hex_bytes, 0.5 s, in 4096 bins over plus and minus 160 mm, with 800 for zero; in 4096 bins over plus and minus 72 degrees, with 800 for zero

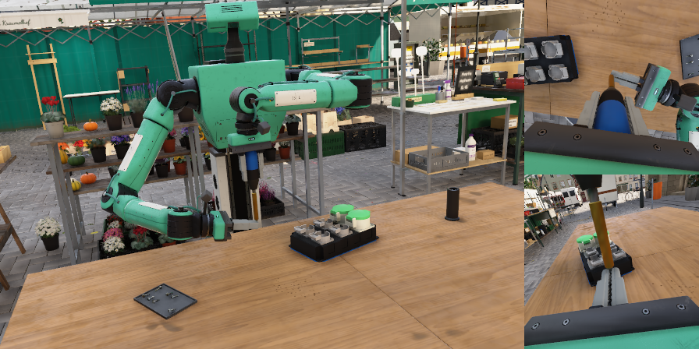R -60 473 1179, 96 16 23, 24 0 -97, 2. L -51 326 1181, 1 100 -1, -95 1 -32, 36. Base. Camera 600, -2 27 96, 100 7 0

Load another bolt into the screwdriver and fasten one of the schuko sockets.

800800800800800800FF280680380D800800800FFF800800800
